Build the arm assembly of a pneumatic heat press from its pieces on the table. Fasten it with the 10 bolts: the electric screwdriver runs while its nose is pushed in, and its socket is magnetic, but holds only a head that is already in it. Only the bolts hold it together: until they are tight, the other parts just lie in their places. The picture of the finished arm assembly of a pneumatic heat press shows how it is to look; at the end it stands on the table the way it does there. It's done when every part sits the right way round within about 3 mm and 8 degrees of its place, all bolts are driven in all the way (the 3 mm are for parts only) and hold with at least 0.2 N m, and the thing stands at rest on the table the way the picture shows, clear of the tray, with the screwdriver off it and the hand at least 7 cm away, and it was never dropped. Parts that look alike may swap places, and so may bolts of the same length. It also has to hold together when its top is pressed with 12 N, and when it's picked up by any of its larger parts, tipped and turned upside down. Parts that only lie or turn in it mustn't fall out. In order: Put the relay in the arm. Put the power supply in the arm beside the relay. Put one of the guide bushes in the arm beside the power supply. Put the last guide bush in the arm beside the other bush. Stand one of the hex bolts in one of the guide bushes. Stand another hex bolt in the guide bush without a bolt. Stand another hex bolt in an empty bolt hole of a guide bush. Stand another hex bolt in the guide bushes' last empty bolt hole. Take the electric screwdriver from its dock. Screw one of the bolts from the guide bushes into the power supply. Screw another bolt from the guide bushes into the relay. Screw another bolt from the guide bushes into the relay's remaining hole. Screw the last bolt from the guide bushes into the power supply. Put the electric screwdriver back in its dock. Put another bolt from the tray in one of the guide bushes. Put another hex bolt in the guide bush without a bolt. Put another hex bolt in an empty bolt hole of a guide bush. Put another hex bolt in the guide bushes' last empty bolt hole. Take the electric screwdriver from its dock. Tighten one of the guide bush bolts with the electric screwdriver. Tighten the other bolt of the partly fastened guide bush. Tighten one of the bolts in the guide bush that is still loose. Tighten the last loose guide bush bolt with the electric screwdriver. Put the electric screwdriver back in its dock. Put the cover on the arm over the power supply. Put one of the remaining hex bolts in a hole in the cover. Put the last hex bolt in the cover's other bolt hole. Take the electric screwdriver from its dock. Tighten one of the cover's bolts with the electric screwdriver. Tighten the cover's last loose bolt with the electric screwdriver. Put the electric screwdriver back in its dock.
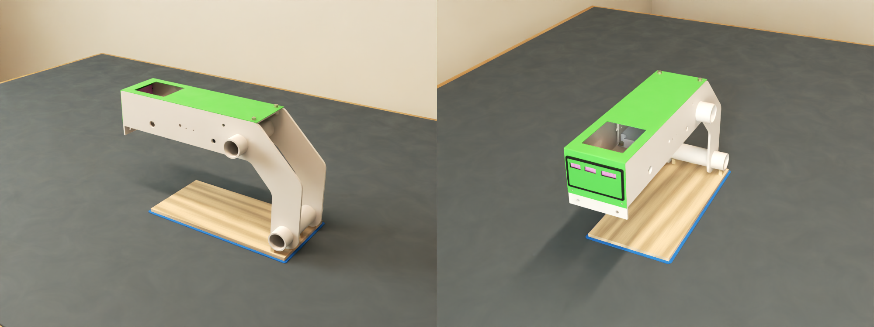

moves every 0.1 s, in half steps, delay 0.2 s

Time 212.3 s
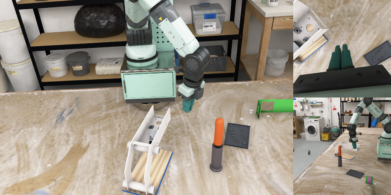C532 R523659474490599511570499571006e485541502

R413472469482460475500
R423490473483458471500
R440512477485460471500
R462538483490472479500
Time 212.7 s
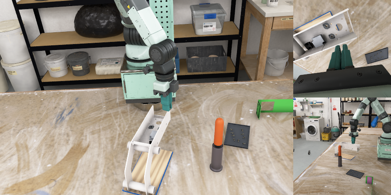C532 R505654468508600497546499589006e464536512

R489556491495488490500
R504556498
R506548499
R504534498
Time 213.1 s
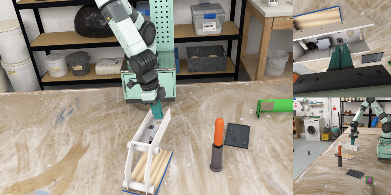C532 R501664466518598494535500594006e456542507

R502522498
R500512500
R500508500
hold
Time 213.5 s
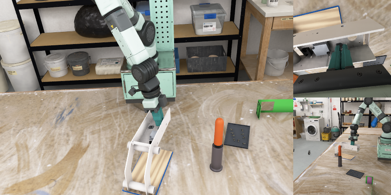C532 R501669466518598494535500594006e458545503

hold
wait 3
R500500500500498500500
hold
hold
